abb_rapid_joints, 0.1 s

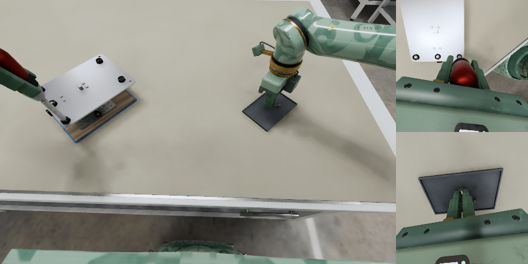R joints 102 36 -100 89 -123 100 -26, 560 -203 19, -5 -7 -100, 77 -64 0, 5. L joints 109 81 -76 123 138 -107 24, 445 326 200, 16 -23 -96, -81 -58 0, 36. Torso joints 194. Base. Camera 199 1 449, 51 1 -86, 3 -100 0
T_ROB_R: MoveAbsJ [101.6,35.6,-99.7,89.2,-123.2,99.8,-26.4], vmax, fine, tool0;
T_ROB_R: g_MoveTo 5.3;
T_ROB_L: MoveAbsJ [109.1,80.9,-75.9,123.1,138.0,-107.4,23.8], vmax, fine, tool0;
T_ROB_L: g_MoveTo 35.6;
Set_torso [193.7];
Set_base [0.0,0.0,0.0];

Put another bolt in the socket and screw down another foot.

T_ROB_R: MoveAbsJ [101.4,35.3,-99.7,88.7,-123.3,99.6,-26.5], vmax, fine, tool0;
T_ROB_R: g_MoveTo 7.7;
T_ROB_L: MoveAbsJ [108.4,81.1,-76.2,123.4,136.6,-106.2,22.7], vmax, fine, tool0;
T_ROB_L: g_MoveTo 0.0;
Set_base [-0.2,0.0,0.0];
